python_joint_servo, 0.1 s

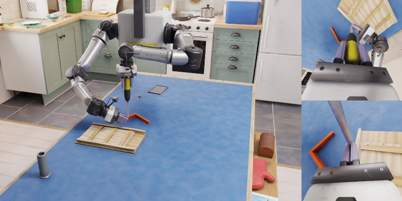R joints 51 18 -73 70 -60 55 -84, 515 53 70, -23 88 -42, 97 26 0, 2. L joints 84 26 -81 100 84 -98 104, 514 71 275, 3 1 -100, 50 -86 0, 32. Torso joints 501. Base. Camera 1954 641 877, -87 -27 -41, -30 96 0
right.servo_j([0.890, 0.316, -1.274, 1.222, -1.043, 0.958, -1.468])
right.gripper.move(0.002)
left.servo_j([1.468, 0.451, -1.410, 1.752, 1.469, -1.711, 1.809])
left.gripper.move(0.032)
torso.move(0.501)
base.move(0.000, 0.000, 0.000)

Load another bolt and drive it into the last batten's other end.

right.gripper.move(0.015)
left.servo_j([1.469, 0.453, -1.410, 1.755, 1.463, -1.708, 1.811])
left.gripper.move(0.000)
